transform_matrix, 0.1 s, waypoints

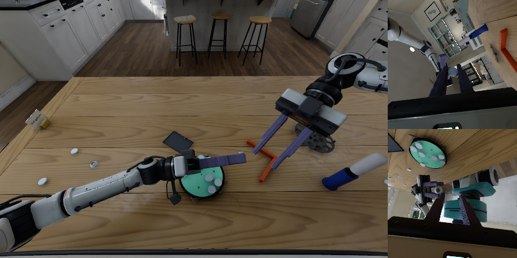R 329 -178 220, -52 62 -58, -77 -64 0, 42. L 342 -124 187, 4 -98 22, 42 -18 -89, 26. Base. Head 0 50. Camera 147 0 546, 64 0 -77, 0 -100 0
right matrix: 0.374 -0.769 -0.519 0.329 -0.449 -0.640 0.624 -0.178 -0.811 0.000 -0.584 0.220; gripper: 0.042
left matrix: -0.908 0.417 0.042 0.342 -0.129 -0.181 -0.975 -0.124 -0.399 -0.891 0.218 0.187; gripper: 0.026
base: 0.000 0.000 0.000
head: -0.001 0.873

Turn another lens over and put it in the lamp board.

right matrix: 0.378 -0.766 -0.520 0.260 -0.453 -0.643 0.617 -0.179 -0.807 0.002 -0.590 0.207
left matrix: -0.488 0.872 0.033 0.370 -0.056 0.007 -0.998 -0.115 -0.871 -0.489 0.046 0.211; gripper: 0.023
base: 0.000 0.000 -0.001
